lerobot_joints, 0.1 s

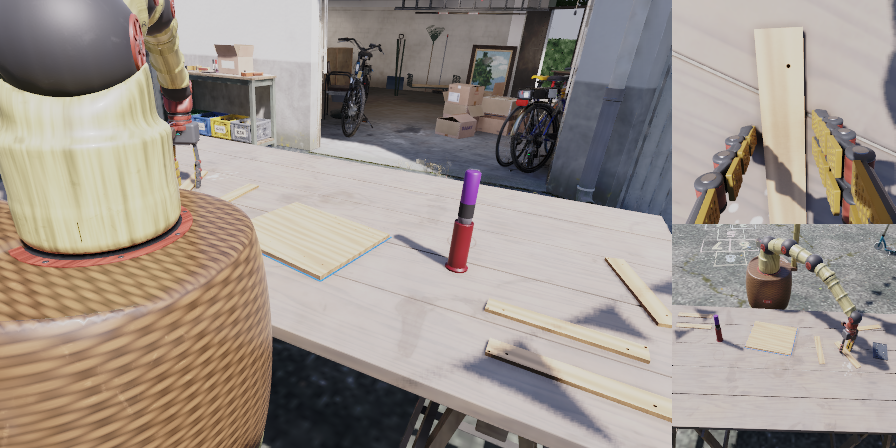R joints -41 72 10 40 0 58 14, 646 541 21, 0 0 -100, -46 89 0, 52. Torso joints 255. Base. Camera -222 -411 437, 82 41 -41, 46 -89 4
{"j1.pos": -41.3, "j2.pos": 71.9, "j3.pos": 9.7, "j4.pos": 40.3, "j5.pos": -0.1, "j6.pos": 57.9, "j7.pos": 13.7, "grip.pos": 39, "t1.pos": 255.0, "forward.pos": 0.0, "left.pos": 0.0, "turn_left.pos": 0.0}

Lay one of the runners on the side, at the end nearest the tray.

{"j1.pos": -41.3, "j2.pos": 71.7, "j3.pos": 9.6, "j4.pos": 40.3, "j5.pos": -0.1, "j6.pos": 58.3, "j7.pos": 13.7, "grip.pos": 23, "t1.pos": 255.0, "forward.pos": 0.0, "left.pos": 0.0, "turn_left.pos": 0.0}
